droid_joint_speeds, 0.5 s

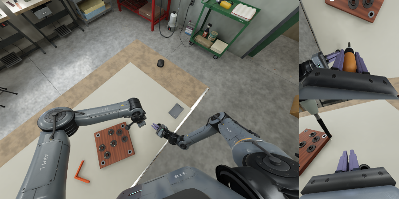R joints 28 32 -123 84 54 -22 -127, 302 -82 122, 69 48 -54, 57 -82 -2, 9. L joints 73 10 -110 98 -70 -17 99, 340 13 264, -4 1 -100, 98 21 -3, 31. Torso joints 676. Base. Camera 213 -17 1023, 35 -11 -93, -30 -95 0

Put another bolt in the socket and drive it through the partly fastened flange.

[0.61, 0.52, 0.18, 0.46, -1.86, -0.34, 0.93, 0.90, 0.00, 0.47, -0.11, -0.13, 0.18, 0.26, -0.59, 1.00, 0.000, 0.000, 0.000, 0.000]
